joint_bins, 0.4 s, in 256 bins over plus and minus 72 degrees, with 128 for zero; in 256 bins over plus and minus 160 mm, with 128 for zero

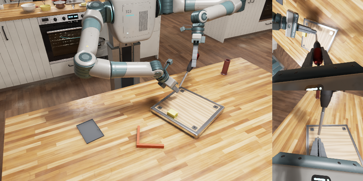R joints 74 28 -95 106 -89 44 -28, 511 77 103, -11 64 -76, 99 17 0, 2. L joints 99 55 -99 139 -109 70 -44, 504 181 243, 35 -24 -90, -66 62 -42, 32. Torso joints 714. Camera 1320 -554 820, -74 34 -58, 42 91 0

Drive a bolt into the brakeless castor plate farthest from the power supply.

123 131 132 126 135 123 117 3 128 128 128 128 128 128 128 46 128
